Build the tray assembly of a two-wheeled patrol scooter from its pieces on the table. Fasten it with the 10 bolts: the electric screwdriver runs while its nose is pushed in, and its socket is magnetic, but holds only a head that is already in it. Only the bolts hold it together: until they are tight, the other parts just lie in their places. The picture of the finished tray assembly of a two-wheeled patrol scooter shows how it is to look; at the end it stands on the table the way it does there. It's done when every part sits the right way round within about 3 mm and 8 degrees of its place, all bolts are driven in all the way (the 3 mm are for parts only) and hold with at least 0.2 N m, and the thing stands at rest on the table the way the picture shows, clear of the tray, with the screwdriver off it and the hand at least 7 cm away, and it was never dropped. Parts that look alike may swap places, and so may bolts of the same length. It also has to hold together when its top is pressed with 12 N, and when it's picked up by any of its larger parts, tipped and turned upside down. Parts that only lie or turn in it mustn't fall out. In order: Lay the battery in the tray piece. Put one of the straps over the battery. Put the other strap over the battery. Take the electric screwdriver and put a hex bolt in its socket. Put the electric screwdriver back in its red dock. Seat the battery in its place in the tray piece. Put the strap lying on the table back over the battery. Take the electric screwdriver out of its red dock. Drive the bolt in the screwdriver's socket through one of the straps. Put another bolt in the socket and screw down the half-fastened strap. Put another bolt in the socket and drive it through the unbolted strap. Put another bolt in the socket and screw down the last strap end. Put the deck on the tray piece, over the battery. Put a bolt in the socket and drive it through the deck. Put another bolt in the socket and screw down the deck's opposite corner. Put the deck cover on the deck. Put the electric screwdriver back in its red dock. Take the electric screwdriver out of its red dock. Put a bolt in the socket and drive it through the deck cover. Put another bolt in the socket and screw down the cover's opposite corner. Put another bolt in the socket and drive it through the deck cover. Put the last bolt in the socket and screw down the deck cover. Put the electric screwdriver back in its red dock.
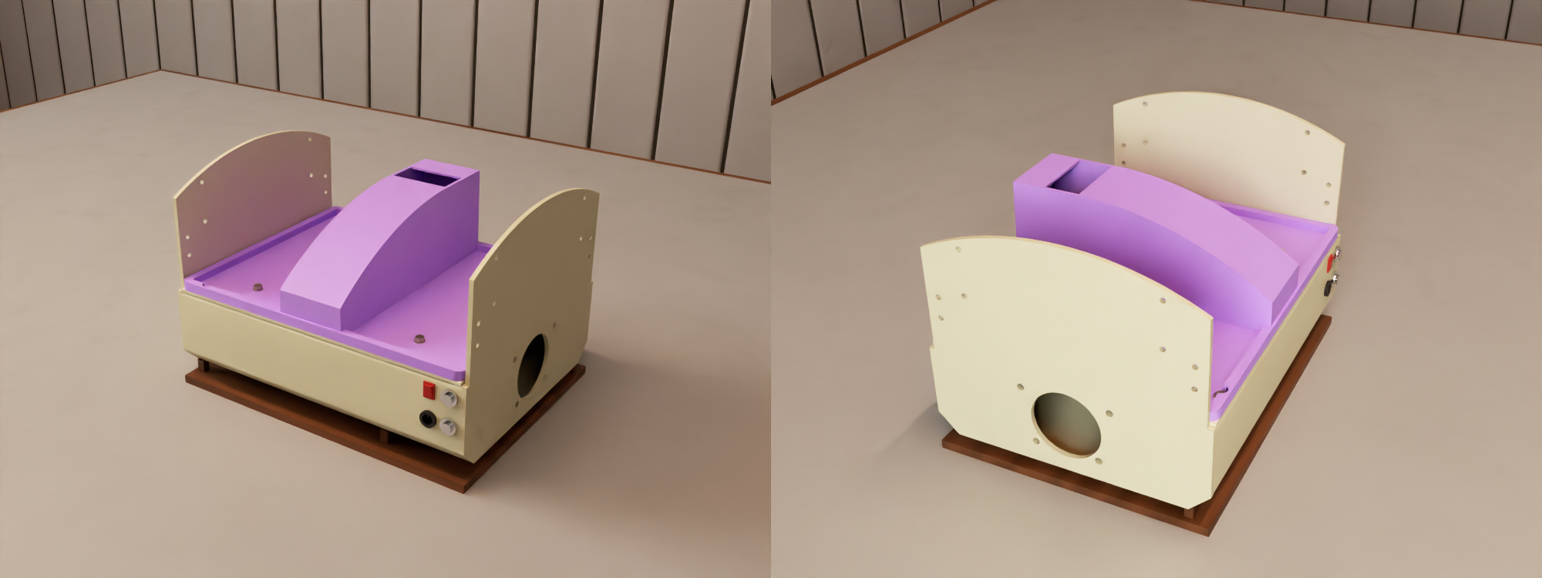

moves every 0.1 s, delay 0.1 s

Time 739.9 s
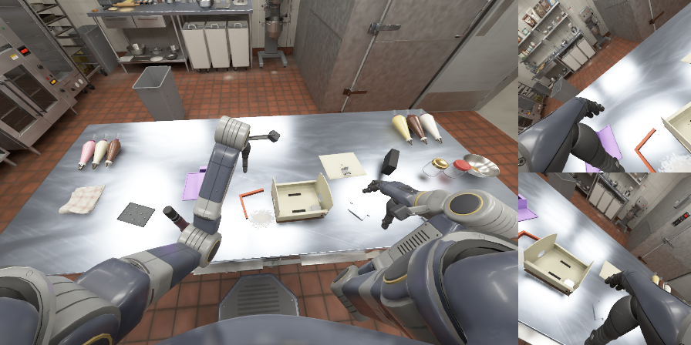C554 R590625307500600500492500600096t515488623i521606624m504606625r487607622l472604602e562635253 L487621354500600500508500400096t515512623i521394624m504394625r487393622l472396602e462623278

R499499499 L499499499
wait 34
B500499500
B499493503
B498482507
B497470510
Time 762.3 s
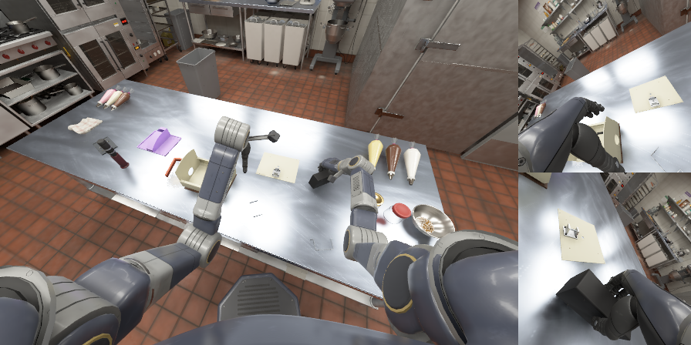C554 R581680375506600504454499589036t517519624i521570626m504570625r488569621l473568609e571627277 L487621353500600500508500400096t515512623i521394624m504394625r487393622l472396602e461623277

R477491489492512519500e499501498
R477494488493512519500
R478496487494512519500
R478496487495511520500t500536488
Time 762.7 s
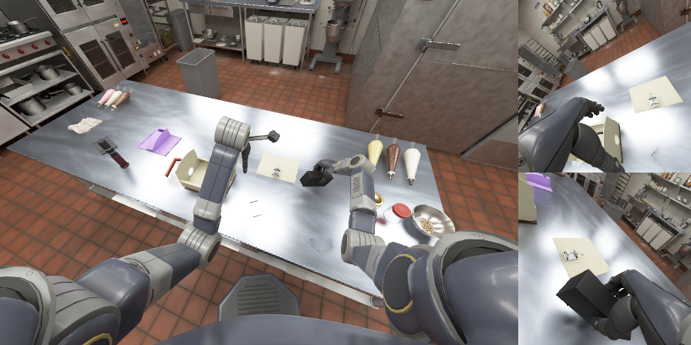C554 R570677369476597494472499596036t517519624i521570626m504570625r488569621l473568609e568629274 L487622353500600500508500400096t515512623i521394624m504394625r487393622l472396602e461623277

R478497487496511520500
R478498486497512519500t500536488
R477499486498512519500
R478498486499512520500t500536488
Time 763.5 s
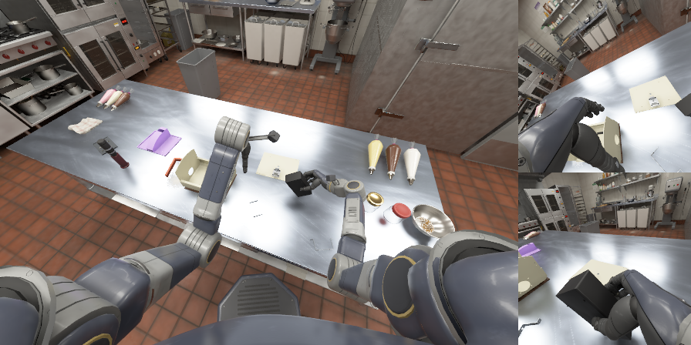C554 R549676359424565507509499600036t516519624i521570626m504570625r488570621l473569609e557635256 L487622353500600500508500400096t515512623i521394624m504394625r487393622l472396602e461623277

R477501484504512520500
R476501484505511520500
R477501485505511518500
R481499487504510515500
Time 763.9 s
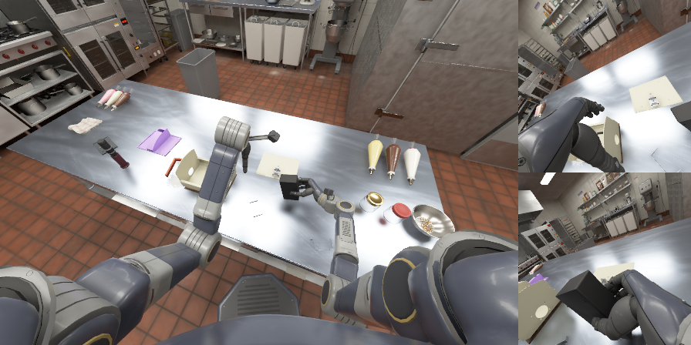C554 R538676353411539525527499596036t515519624i521570626m504570625r488570621l473569609e551636244 L487622353500600500508500400096t515512623i521394624m504394625r487393622l472396602e462623277

R486498490503507511500
R493498495502503506500
hold
hold
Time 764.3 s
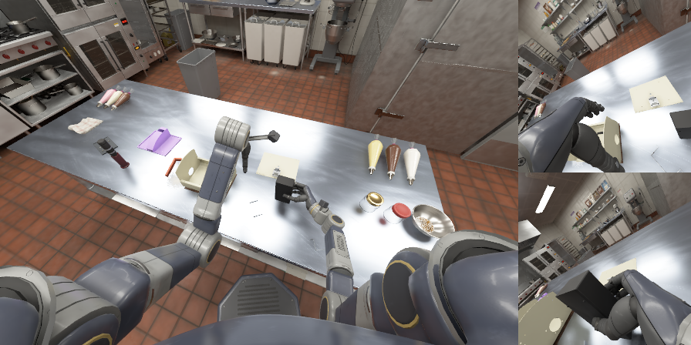C554 R533676350410526534535500594036t515519624i521570626m504570625r488570621l473569609e550636240 L487622354500600500508500400096t515512623i521394624m504394625r487393622l472396602e462623278

Rr500496500
hold
hold
Rr501494499
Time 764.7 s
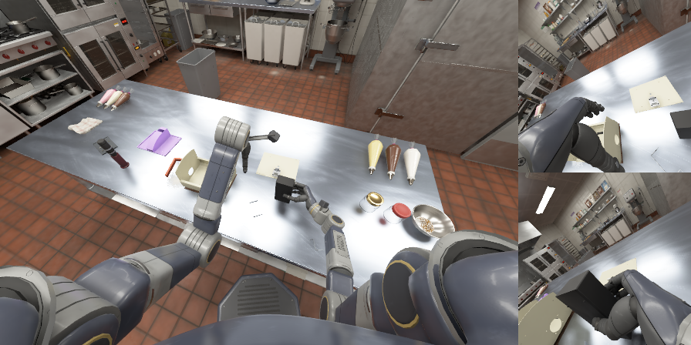C554 R533676350410526534535500594036t515519624i521570626m504570625r487570622l473569609e550636240 L487622354500600500508500400096t515512623i521394624m504394625r487393622l472396602e462623277

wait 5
Rt502536488
hold
R500501499
R500505499
R501508499501500500500
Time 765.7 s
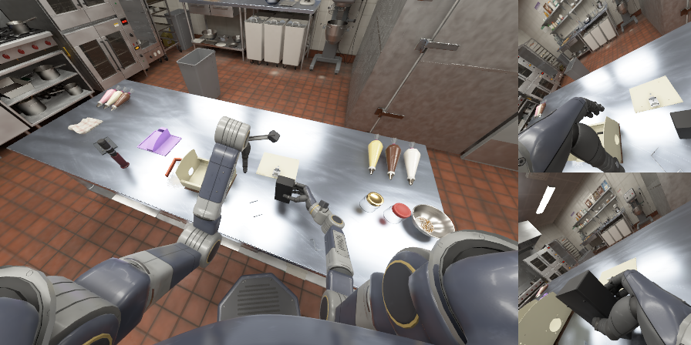C554 R533677351409526534535500594036t515519624i521570626m504570625r488570622l473569609e551636240 L487622354500600500508500400096t515512623i521394624m504394625r487393622l472396602e462623277

R501512499
R501513499
R500510499
R499507499
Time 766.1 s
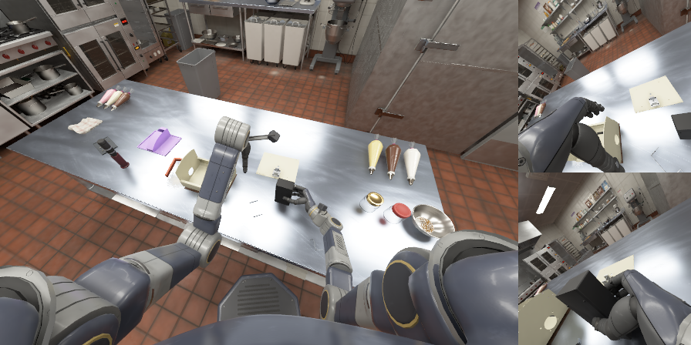C554 R534683351410526534535499594036t515519624i521570626m504570625r488570622l473569609e551636243 L487622353500600500508500400096t515512623i521394624m504394625r487393622l472396602e462623277

R499505498
R500502499
R500500499
hold
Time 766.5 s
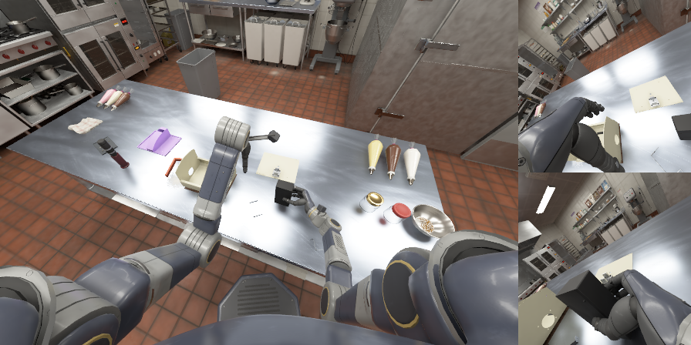C554 R534685351409526534535499594036t515519624i521570626m504570625r488570622l473569609e552636244 L487622354500600500508500400096t515512623i521394624m504394625r487393622l472396602e462623277

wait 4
R499499499t500521495i500489497m500495498r500497499l500499500
Rt500502500i500499500m500499500r500499500l500499500
Rt500499500i500501500m500501500r500501500l500501500
Rt500498500i500503500m500503500r500503500l500503500
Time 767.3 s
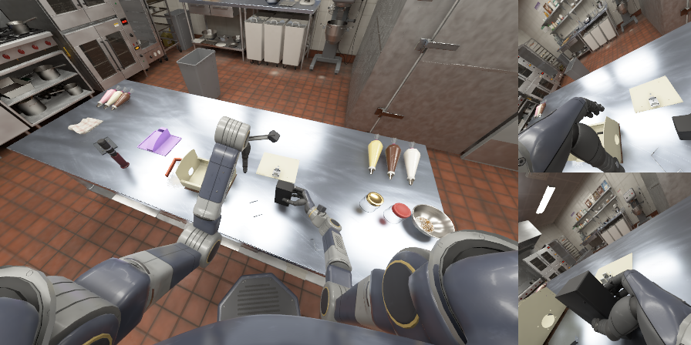C554 R534685351410526534535499594040t515516625i521571626m504571625r488570622l472569609e552636245 L487622354500600500508500400096t515512623i521394624m504394625r487393622l472396602e462623278

Rt501498500i500504500m500504500r500504500l500505500
Rt501496500i500507500m500507500r500509500l500510500
Rt501489499i500514500m500514500r500513500l500517500
R500500499t500487500i500517500m500517500r500515500l500519498
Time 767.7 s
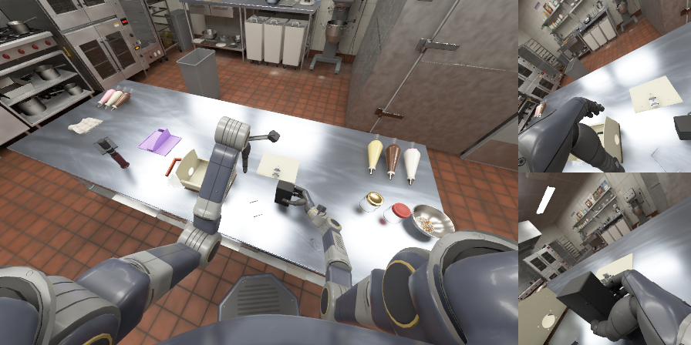C554 R534685351409525534535499594054t515510624i521579626m504579625r488580622l472582610e552636245 L487622354500600500508500400096t515512623i521394624m504394625r487393622l472396602e462623278

Rr500513499
Rt500496500
hold
hold
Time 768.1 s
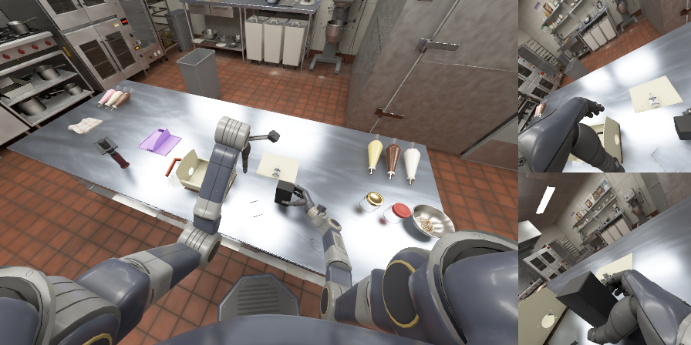C554 R534685351409526534535499594075t515501624i521592626m504592625r488593621l472594607e552636245 L487622354500600500508500400096t515512623i521394624m504394625r487393622l472396602e462623278

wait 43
R500499499
R504497497
R510494495
R517488493
R521480492
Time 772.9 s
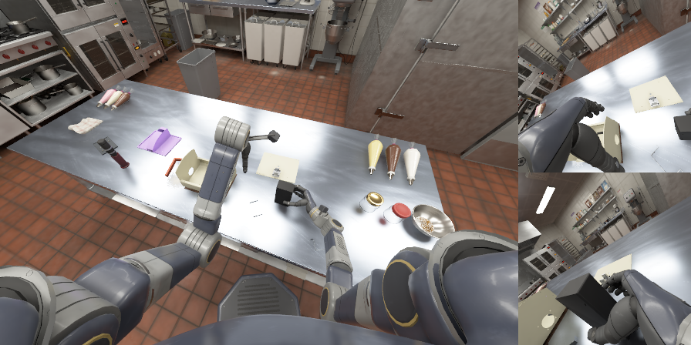C554 R537683349409526534535499594075t515501624i521592626m504592625r488593621l472594607e551636243 L487622354500600500508500400096t515512623i521394624m504394625r487393622l472396602e462623278

R521469492500499499500
R518460494
R511455498500499499500
R506453501500499498500
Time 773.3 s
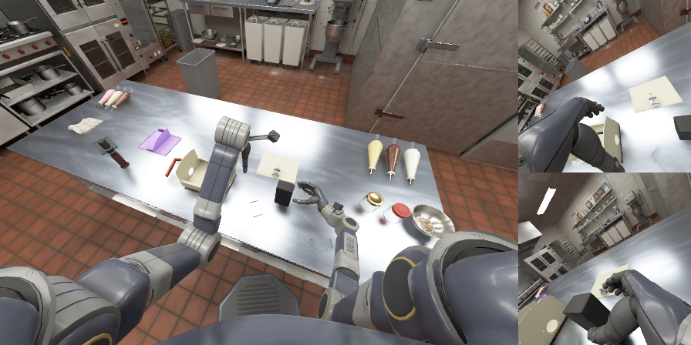C554 R546668347410527533534499594075t515501624i521592626m504592625r488593621l472594607e549636239 L487622354500600500508500400096t515512623i521394624m504394625r487393622l472396602e462623278

R502454502499499498500
R500454502499499497500
R501453502499498495500
R504454504497496492500
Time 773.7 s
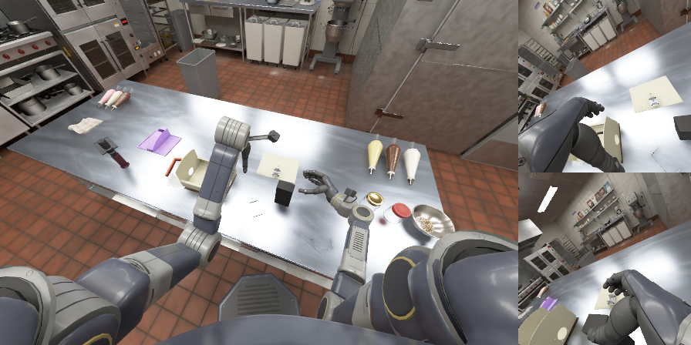C554 R547648348411532531533499594075t515501624i521592626m504592625r488593621l473594607e549636239 L487622354500600500508500400096t515512623i521394624m504394625r487393622l472396602e462623278

R507458510495493482500
R510464516493491473500
R512474520492490468500
R512484521493489466500
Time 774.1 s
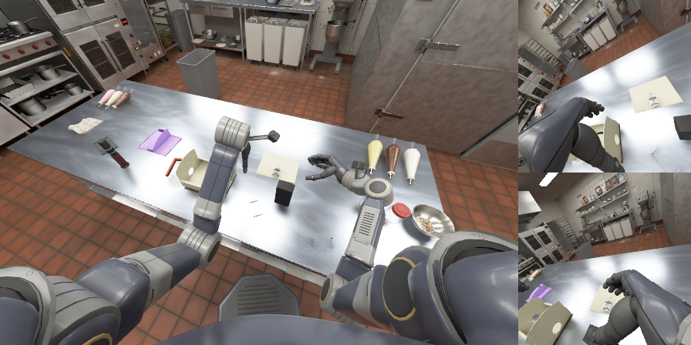C554 R551632354423561518522498598075t515501624i521592626m504592625r488593621l473594607e557635258 L487622354500600500508500400096t515512623i521394624m504394625r487393622l472396602e462623278

R511490520494489466500e524486547
R509493519496489466500
R510494518498489465500
R509494516499489467500
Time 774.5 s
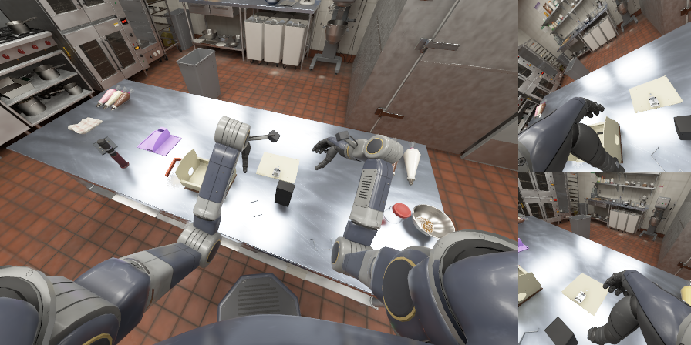C554 R558629362463593502504500600075t515501624i521592626m504592625r488593621l473594607e566628276 L487622353500600500508500400096t515512623i521394624m504394625r487393622l472396602e461623277

R506495513500491473500
R504497510501494480500
R501498505501497489500
hold
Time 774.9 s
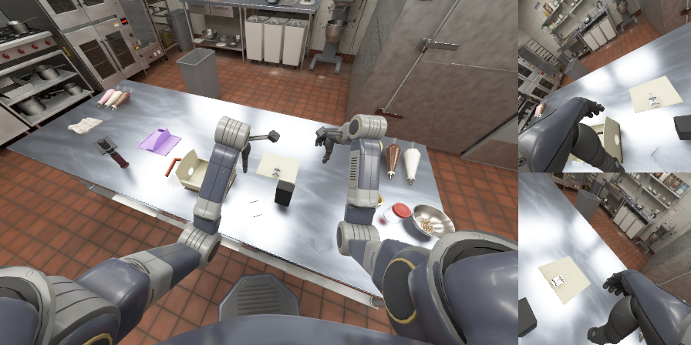C554 R562628368499600499492501600075t515501624i521592626m504592625r488593621l473594607e568625282 L487622353500600500508500400096t515512623i521394624m504394625r487393622l472396602e462623277

hold
hold
hold
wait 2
B502504497
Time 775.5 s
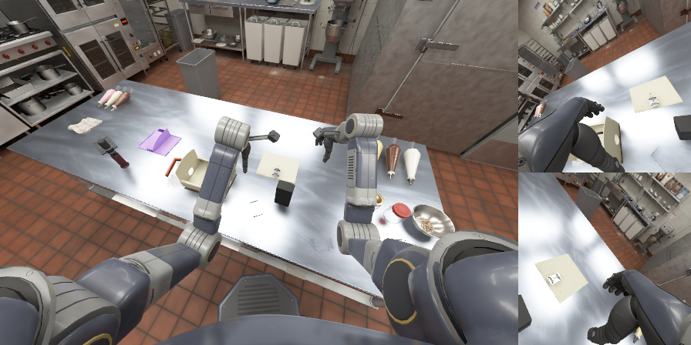C554 R562628368500600500492500600075t515501624i521592626m504592625r488593621l473594607e567625282 L487622353500600500508500400096t515512623i521394624m504394625r487393622l472396602e462623277

B506515490
B511528482
R494499500 B516539475
B520547469
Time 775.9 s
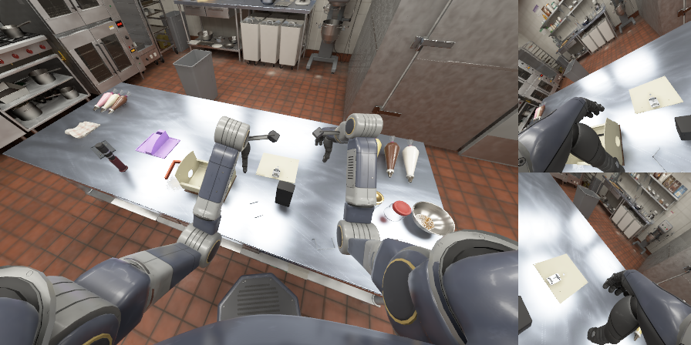C554 R561628368499600500492500600075t515501624i521592626m504592625r488593621l473594607e563625283 L486621354500600500508500400096t515512623i521394624m504394625r487393622l472396602e457623279

B523552466
B524554465
B523552465
B520546468
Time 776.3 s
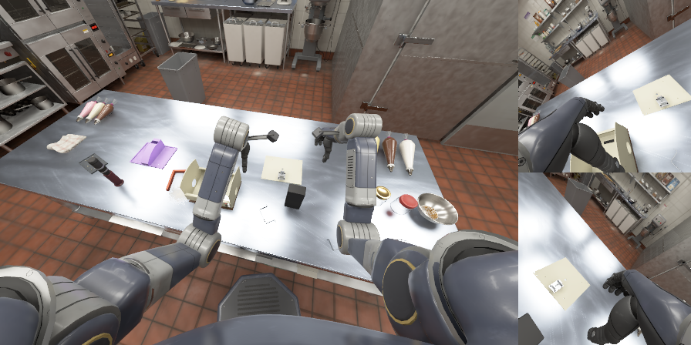C554 R562628368500600500492500600075t515501624i521592626m504592625r488593621l473594607e566625282 L487622354500600500508500400096t515512623i521394624m504394625r487393622l472396602e460623279

R502499498 B516538474
B512528482
B507516490
B502507495
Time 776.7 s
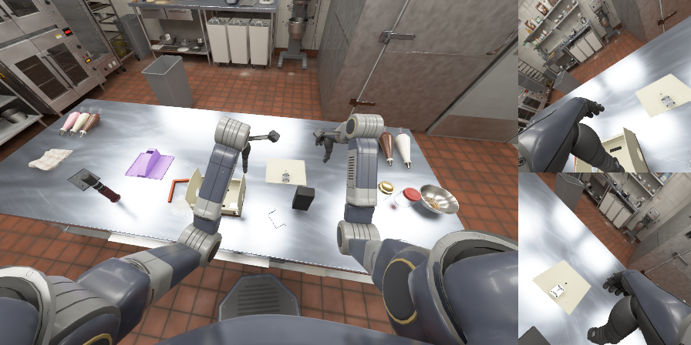C554 R563628368500600500492500600075t515501624i521592626m504592625r488593621l473594607e569625282 L488622353501600500508500400096t515512623i521394624m504394625r487393622l472396602e463623277

B502511493
B504524485
B507538476
B509549470
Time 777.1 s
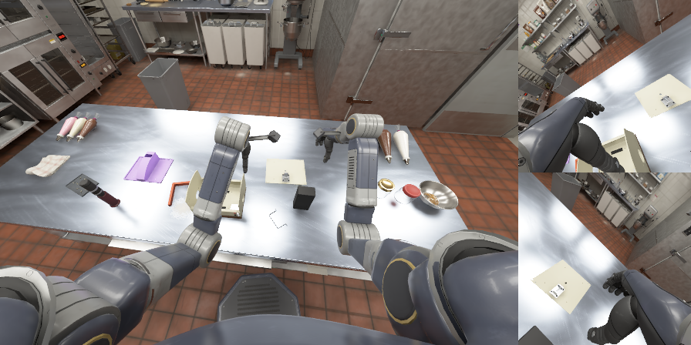C554 R561629368499600500492500600075t515501624i521592626m504592625r488593621l473594607e562625282 L486621353499600500507500400096t515512623i521394624m504394625r487393622l472396602e456623278

B511556467
B512558465
B511556465
B510550468
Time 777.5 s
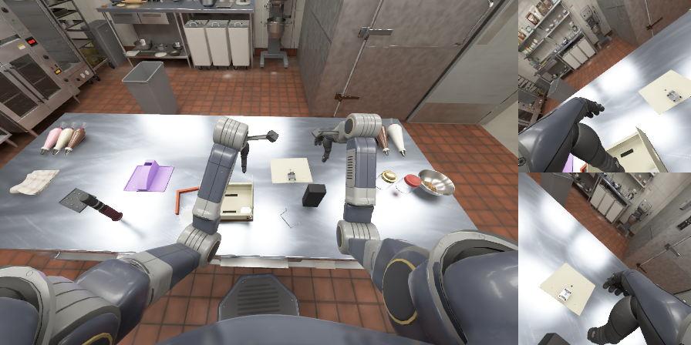C554 R563628368500600500492500600075t515501624i521592626m504592625r488593621l473594607e567625282 L487622354501600500508500400096t515512623i521394624m504394625r487393622l472396602e461623278

B508542473
B506531480
B503518489
hold
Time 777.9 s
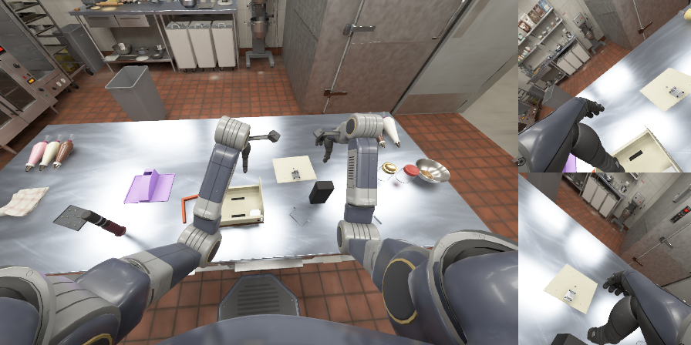C554 R563628368500600500492500600075t515501624i521592626m504592625r488593621l473594607e569625282 L488622353501600500508500400096t515512623i521394624m504394625r487393622l472396602e463623277

hold
hold
hold
hold
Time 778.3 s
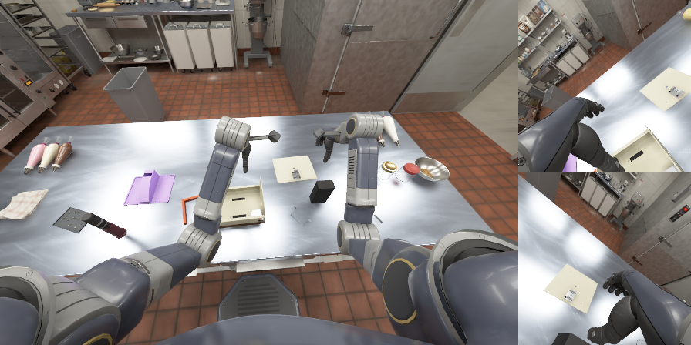C554 R562628368500600500492500600075t515501624i521592626m504592625r488593621l473594607e567625282 L487621353500600500507500400096t515512623i521394624m504394625r487393622l472396602e461623277

hold
hold
hold
hold
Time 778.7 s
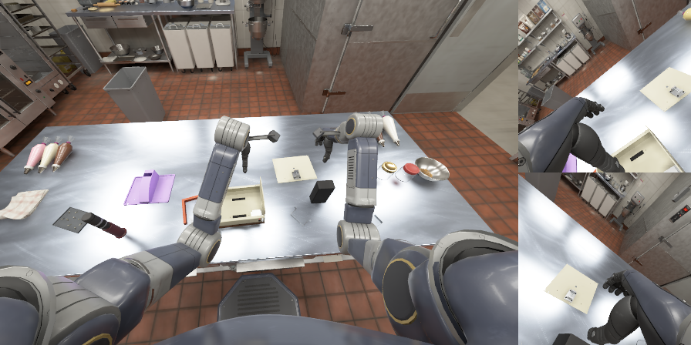C554 R562628368500600500492500600075t515501624i521592626m504592625r488593621l473594607e568625282 L487622353500600500508500400096t515512623i521394624m504394625r487393622l472396602e462623277

hold
hold
hold
R498500499 L498501499
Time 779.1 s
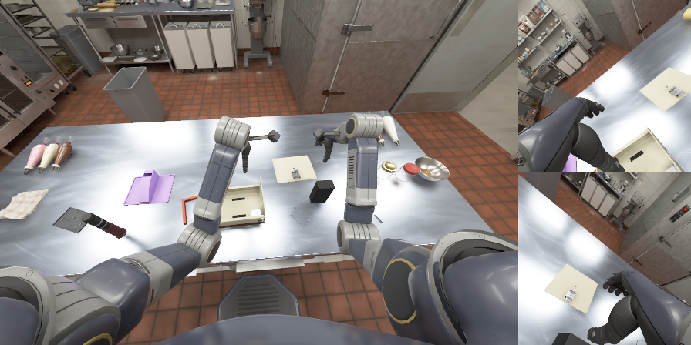C554 R562628368500600500492500600075t515501624i521592626m504592625r488593621l473594607e567625282 L487621353500600500508500400096t515512623i521394624m504394625r487393622l472396602e461623277

R499505499e500505501 L499505499e500506501
R499512499e500513501 L499512499e500513501
R500519499e500519501 L500519499e500519501
R500523499e500524501 L499524499e500524501
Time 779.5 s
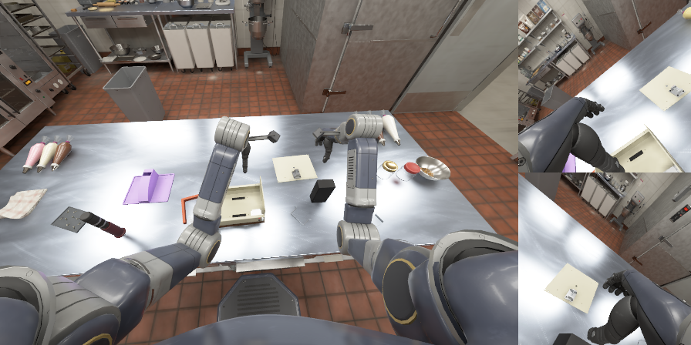C554 R562628368500600500492500600075t515501624i521592626m504592625r488593621l473594607e567626282 L487622354500600500508500400096t515512623i521394624m504394625r487393622l472396602e461625277

R499527499e501529502 L499527499e500529501
R499529498e501532503 L499529498e501532502
R499531498e501536504 L499531498e501536504
R499531499e502538506 L499531499e502538506
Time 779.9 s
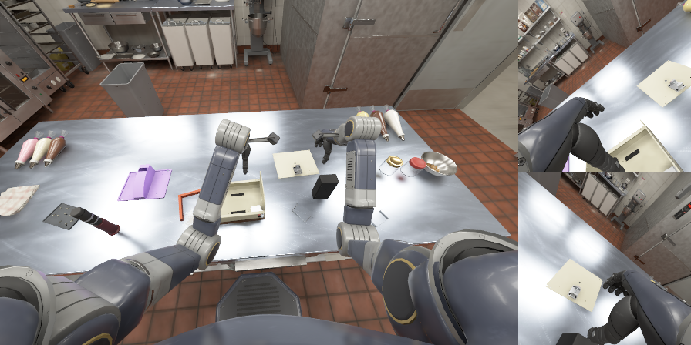C554 R562631368500600499492501600075t515501624i521592626m504592625r488593621l473594607e567627280 L487625353500600500508500400096t515512623i521394624m504394625r487393622l472396602e461626275

R499528499e503539509 L499529499e503538509
R500524499e503538511 L500525499e504537511
R500519499e504535512 L500520499e505534512
R499513498e504530512 L499513499e505529513
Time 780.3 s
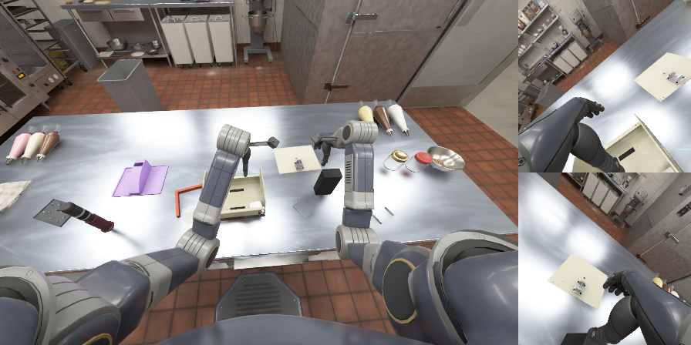C554 R562634368500600499492501600075t515501624i521592626m504592625r488593621l473594607e567628280 L487627354500600499508499400096t515512623i521394624m504394625r487393622l472396602e461626275

R499506498e504522511 L499506499e504520512
R499501499e503513510 Le503512510
hold
hold
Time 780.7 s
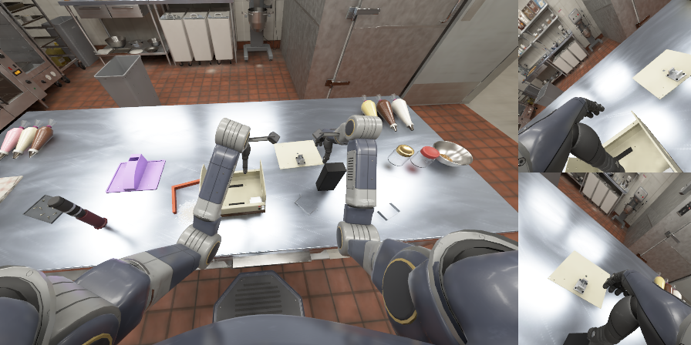C554 R562628368500600500492500600075t515501624i521592626m504592625r488593621l473594607e568625283 L487621354500600500508500400096t515512623i521394624m504394625r487393622l472396602e462623278

L499499498
hold
hold
hold
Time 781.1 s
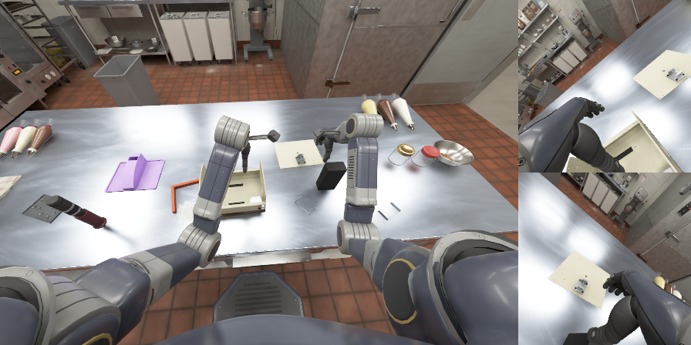C554 R562628368500600500492500600075t515501624i521592626m504592625r488593621l473594607e568625283 L487621353500600500508500400096t515512623i521394624m504394625r487393622l472396602e462623278

hold
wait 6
R500498498500497498500
R501497495501491493500
R502495490503485488500
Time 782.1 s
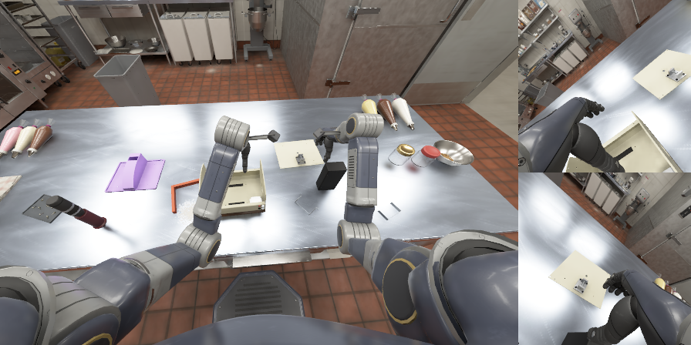C554 R563627367505600500485500599075t515501624i521592626m504592625r488593621l473594607e568625282 L487621353500600500508500400096t515512623i521394624m504394625r487393622l472396602e462623278

R503494485505478484500
R504494483506473481500t500497500i500504500m500504500r500503500l500503499
R506497482508472481500
R507499482511472482500t500495500i500505500m500505500r500505500l500504498
